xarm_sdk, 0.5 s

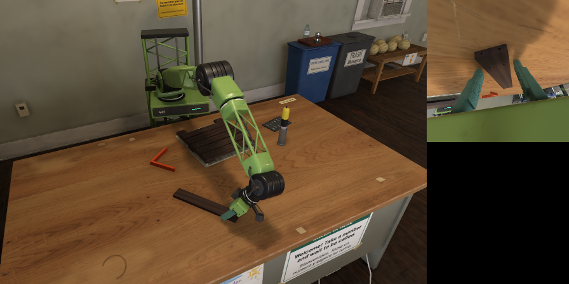R 992 153 16, -37 -44 -82, 77 -64 0, 62. Base. Camera 1770 -34 876, -82 14 -56, 18 98 -1
arm.set_servo_cartesian([991.8, 152.9, 16.3, -179.7, 35.3, 50.7])
arm.set_gripper_position(503)
base.move(0.0, 0.0, 0.0)

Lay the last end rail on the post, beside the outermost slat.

arm.set_servo_cartesian([965.5, 121.2, 44.0, -179.7, 15.4, 50.3])
arm.set_gripper_position(548)
